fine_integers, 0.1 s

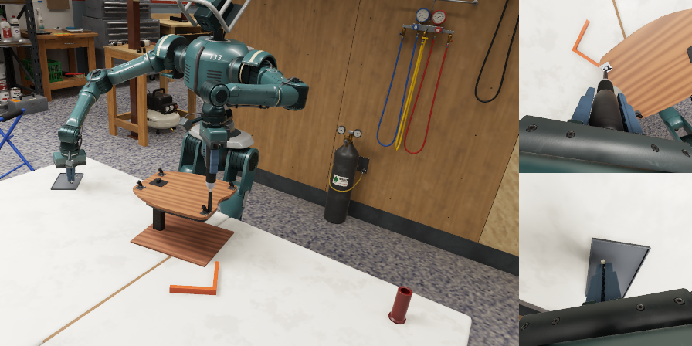R 482 -359 37, -10 -22 -97, 91 -42 1, 2. L 539 372 334, 0 1 -100, -60 -80 -1, 35. Base. Camera 1405 1003 808, -80 -44 -41, -52 85 10
48216,-35885,3737,25180,16110,-3045,183,53883,37227,33389,-29704,9830,19,3457,0,0,0

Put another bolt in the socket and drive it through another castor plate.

48270,-35799,5037,25199,16110,-3089,6,53891,37222,32894,-29730,9850,-37,2038,5,4,0
